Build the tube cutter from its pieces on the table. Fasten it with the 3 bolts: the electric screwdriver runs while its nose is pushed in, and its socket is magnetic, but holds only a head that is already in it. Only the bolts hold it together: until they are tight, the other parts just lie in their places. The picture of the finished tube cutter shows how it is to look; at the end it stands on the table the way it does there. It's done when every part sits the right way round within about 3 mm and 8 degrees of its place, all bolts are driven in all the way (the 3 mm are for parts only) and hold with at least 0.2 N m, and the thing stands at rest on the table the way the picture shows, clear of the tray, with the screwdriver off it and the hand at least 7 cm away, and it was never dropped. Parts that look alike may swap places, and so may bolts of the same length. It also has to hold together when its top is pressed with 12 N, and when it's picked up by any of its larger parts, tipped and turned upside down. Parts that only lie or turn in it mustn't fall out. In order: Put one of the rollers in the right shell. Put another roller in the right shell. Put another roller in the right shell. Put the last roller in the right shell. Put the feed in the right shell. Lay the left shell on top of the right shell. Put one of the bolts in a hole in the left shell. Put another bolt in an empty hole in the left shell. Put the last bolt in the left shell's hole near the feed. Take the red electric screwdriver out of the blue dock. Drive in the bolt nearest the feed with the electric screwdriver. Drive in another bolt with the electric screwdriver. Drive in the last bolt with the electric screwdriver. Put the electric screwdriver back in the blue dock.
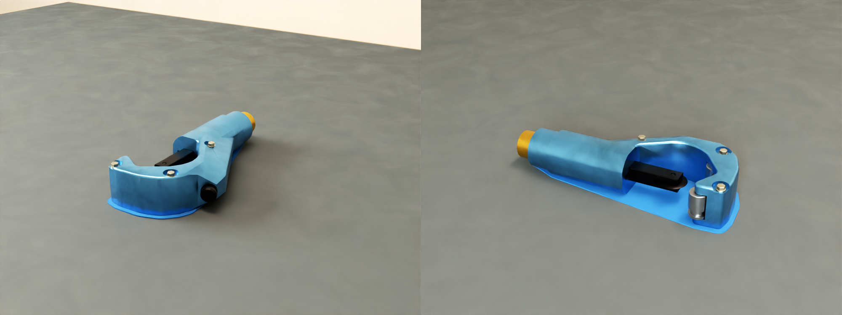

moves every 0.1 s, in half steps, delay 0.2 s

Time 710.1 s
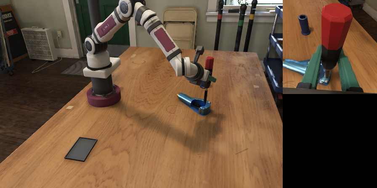C530 R569609458558551563574500432028

R525512527500500500500
R515508517
R506504506
hold
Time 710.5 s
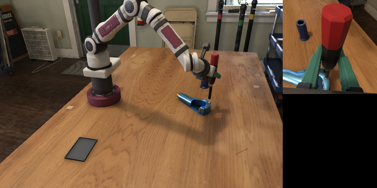C530 R575610465557552564574500433028

hold
hold
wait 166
R497502499
R495506496499502498500
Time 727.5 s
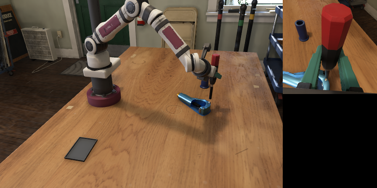C530 R576611466557552563574500433028

R495508496499504498500
R495508496499504498500
R496508498
R497508499500502500500
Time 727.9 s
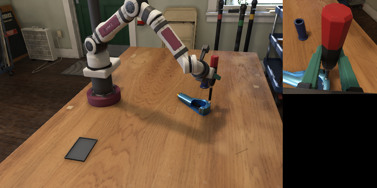C530 R575612466559552562573499432028

R500508500
R500508500
R500508500
R500508500
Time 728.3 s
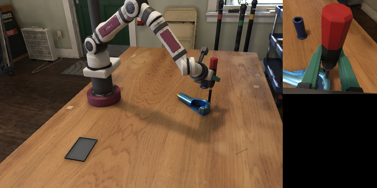C530 R575614465560552561572499431028

R500510500
R500510500
hold
hold
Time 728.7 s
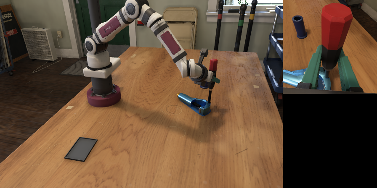C530 R575616465560552562572499431028

R500506500
R500508500
hold
hold
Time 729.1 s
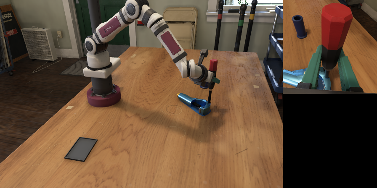C530 R575616465560551562572499431028

hold
R500508500
hold
hold
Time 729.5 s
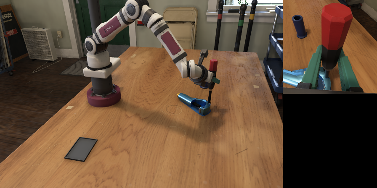C530 R575616465560551562572499431028

hold
hold
hold
hold
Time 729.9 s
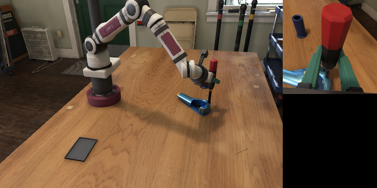C530 R575616465560551562572499431028

R500508500
hold
R500506500
hold
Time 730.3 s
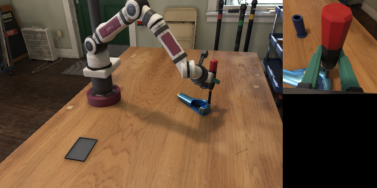C530 R575616465560551562572499431028

hold
hold
hold
R500508500
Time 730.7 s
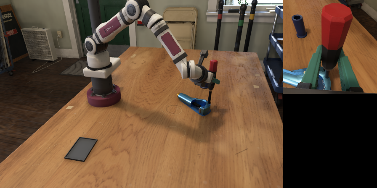C530 R575616465560551562572499431028

hold
hold
hold
hold
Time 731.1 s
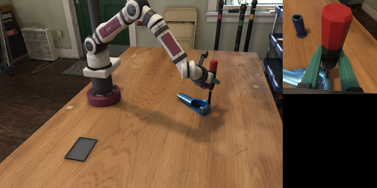C530 R575617465560551562572499431028

R498508501
hold
hold
R500506500
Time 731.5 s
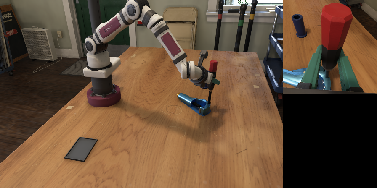C530 R575617465560551561572499431028

R500508500
hold
R500508500
hold
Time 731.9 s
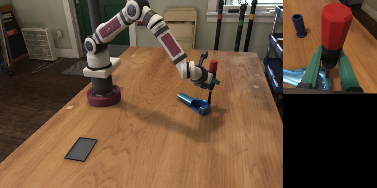C530 R575617465560551562572499431028

R500508500
hold
R498508501
hold
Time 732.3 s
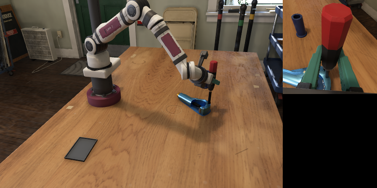C530 R575617465560551562572499431028

R500508500
hold
R500510500
hold
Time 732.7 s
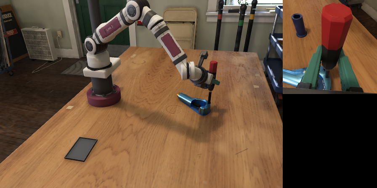C530 R575618465560552562572499431028

R500508500
hold
hold
hold
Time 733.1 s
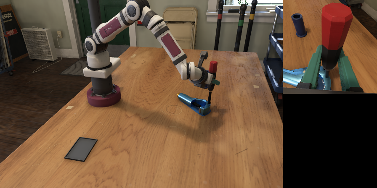C530 R575618465560551562572499431028

hold
R500510500
hold
hold
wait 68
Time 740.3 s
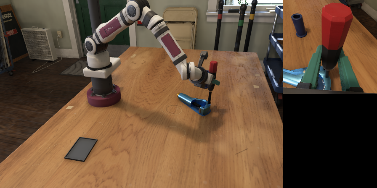C530 R575618465560551562572500431028

hold
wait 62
R498508501
R498504501
R500500500
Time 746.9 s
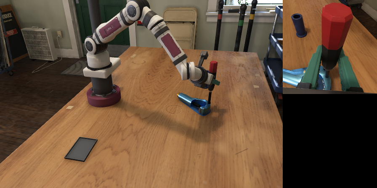C530 R575618465560551562572499431028

R499492503
R499482503
R497468506500498500500
R495448515501496502500
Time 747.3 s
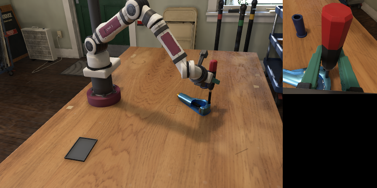C530 R575616466560552561572498431028

R495436526500494500500
R496428540502492499500
R499426554502490499500
R503430568503488501500
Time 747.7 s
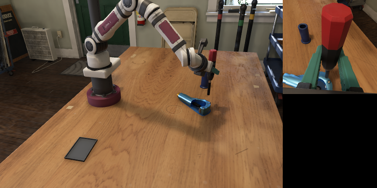C530 R574605470558552563574498433028

R508438577503486501500
R512450583502486499500
R515464591502486499500
R515478596502486499500
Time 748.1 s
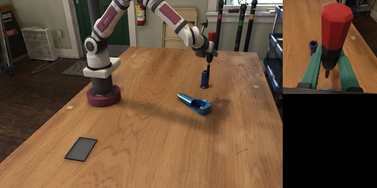C530 R575591485552552568580499439028

R516494598502486499500
R519508595502488499500
R520522588502490499500
R519534575500492500500
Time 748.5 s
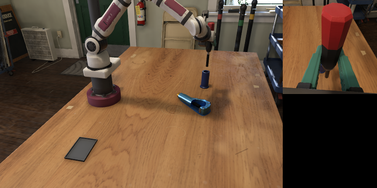C530 R579587506545551573585499448028

R516538558500494500500
R508540537
R505542520502498499500
R502540508
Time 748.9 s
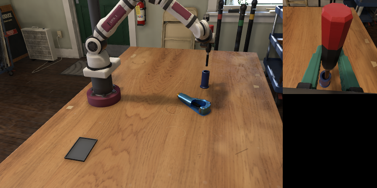C530 R583595521540551576588500453028

R501538502
R499538498
R499540498
R500542500
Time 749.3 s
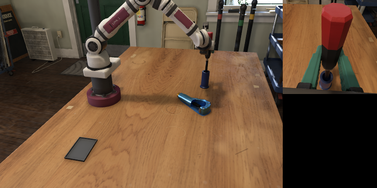C530 R583604523540550577589500454028

R500544500
R500544500
R500544500
R500538500
